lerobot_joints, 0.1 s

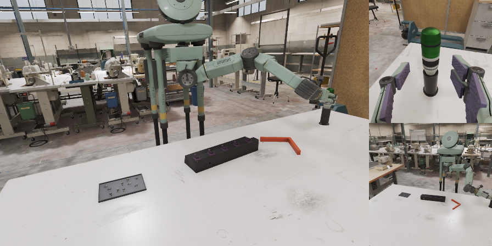R joints -61 108 120 73 127 98 -116, 702 532 150, -25 91 -34, 97 26 0, 70. Torso joints 600. Base. Camera 1373 -503 429, -87 35 -34, 39 92 -6
{"j1.pos": -61.2, "j2.pos": 107.8, "j3.pos": 119.9, "j4.pos": 73.2, "j5.pos": 127.5, "j6.pos": 97.7, "j7.pos": -116.1, "grip.pos": 58, "t1.pos": 599.8, "forward.pos": 0.0, "left.pos": 0.0, "turn_left.pos": 0.0}

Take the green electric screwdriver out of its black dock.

{"j1.pos": -62.7, "j2.pos": 106.3, "j3.pos": 121.0, "j4.pos": 70.4, "j5.pos": 129.1, "j6.pos": 93.9, "j7.pos": -114.9, "grip.pos": 58, "t1.pos": 599.8, "forward.pos": 0.0, "left.pos": 0.0, "turn_left.pos": 0.0}
